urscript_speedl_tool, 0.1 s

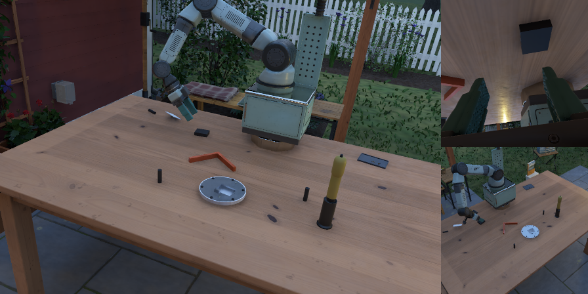R -76 592 1508, 60 79 -11, 19 -1 98, 65. Camera 696, 4 44 90, 100 -8 0

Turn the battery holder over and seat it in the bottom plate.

speedl(in_tool([0.031, 0.113, 0.054, 0.11, -0.34, 0.07]), a=5)
rq_move(79)
